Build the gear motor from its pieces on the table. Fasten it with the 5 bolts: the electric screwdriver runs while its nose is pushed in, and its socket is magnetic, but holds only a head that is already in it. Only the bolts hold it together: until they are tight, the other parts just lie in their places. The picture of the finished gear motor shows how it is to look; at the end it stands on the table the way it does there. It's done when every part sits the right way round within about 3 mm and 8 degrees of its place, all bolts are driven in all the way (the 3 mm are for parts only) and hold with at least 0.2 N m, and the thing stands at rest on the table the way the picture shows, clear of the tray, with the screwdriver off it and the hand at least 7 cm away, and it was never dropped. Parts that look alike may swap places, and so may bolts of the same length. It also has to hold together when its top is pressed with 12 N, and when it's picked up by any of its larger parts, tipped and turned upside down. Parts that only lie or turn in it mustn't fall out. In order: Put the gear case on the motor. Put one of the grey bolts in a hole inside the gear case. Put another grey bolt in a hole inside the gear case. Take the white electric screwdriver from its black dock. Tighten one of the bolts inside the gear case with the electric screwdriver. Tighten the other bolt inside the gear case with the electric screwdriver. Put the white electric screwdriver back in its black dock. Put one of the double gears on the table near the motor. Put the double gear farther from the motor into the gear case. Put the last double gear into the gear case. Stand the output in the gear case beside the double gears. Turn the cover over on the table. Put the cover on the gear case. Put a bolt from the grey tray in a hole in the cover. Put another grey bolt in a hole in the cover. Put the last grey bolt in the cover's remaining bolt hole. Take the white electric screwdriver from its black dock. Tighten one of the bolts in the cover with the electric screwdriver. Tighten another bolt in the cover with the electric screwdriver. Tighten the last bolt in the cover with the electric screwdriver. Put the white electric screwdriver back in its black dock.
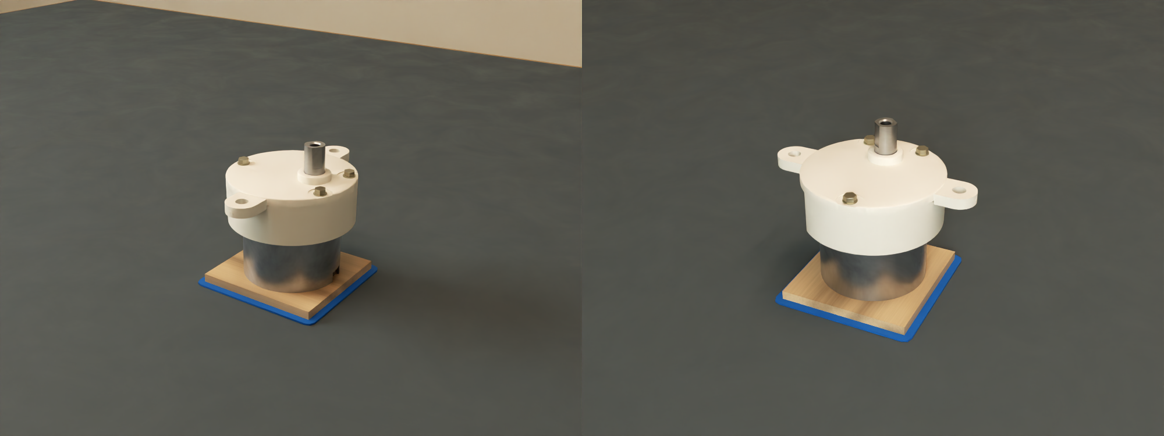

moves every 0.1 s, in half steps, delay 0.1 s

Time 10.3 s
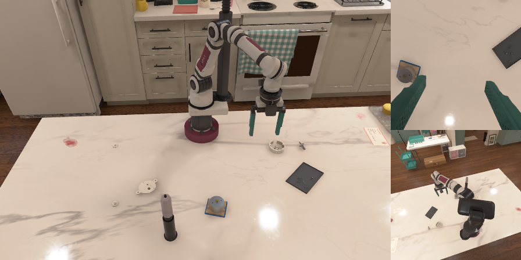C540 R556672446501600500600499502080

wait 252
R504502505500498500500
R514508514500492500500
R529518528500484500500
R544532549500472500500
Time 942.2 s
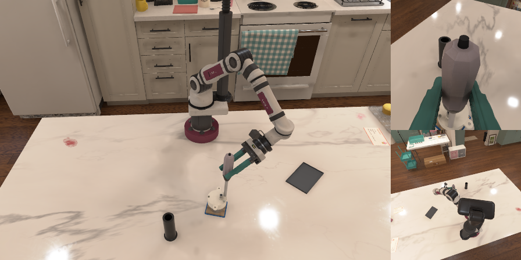C540 R518694421420551469464499593032

hold
hold
hold
hold
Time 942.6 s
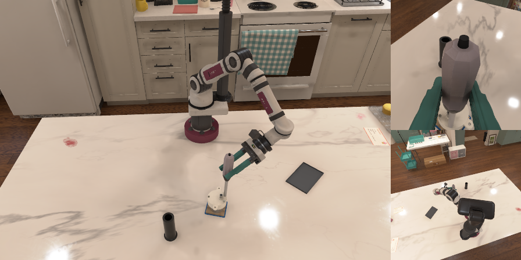C540 R518694421420551468463499593032

hold
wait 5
R500502500502498499500
R500500500502496499500
R500498500502490499500
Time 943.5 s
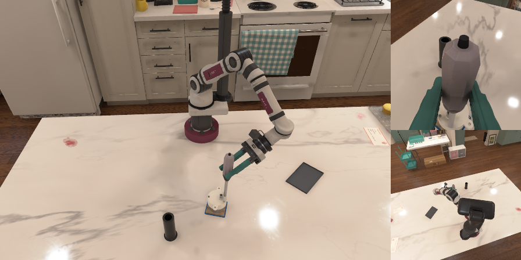C540 R518694421420551468463499593032

R503498500502488499500
hold
R500492500
R498468501
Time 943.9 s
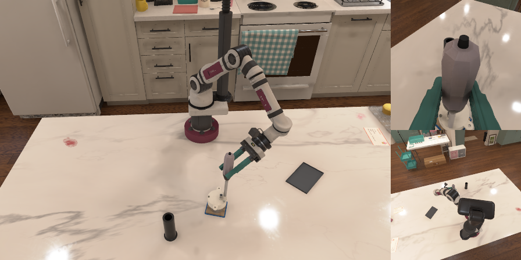C540 R519693420422550464457499590032

R499448498502502499500
R495454488500508500500
R492470478498512501500
R490486466498510501500
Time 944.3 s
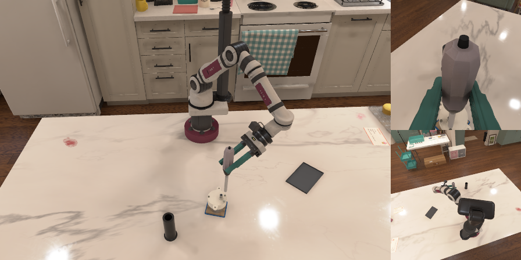C540 R518685419421552467461499592032

R493494464
R495498475
hold
hold
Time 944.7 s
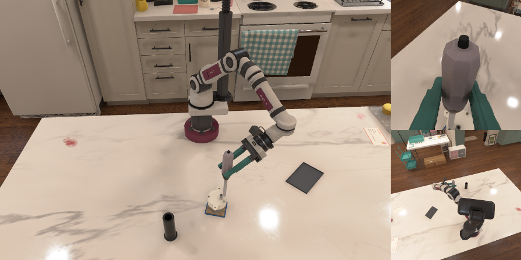C540 R516684413420551469464499593032

hold
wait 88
R500504500
R500514500
R500524500
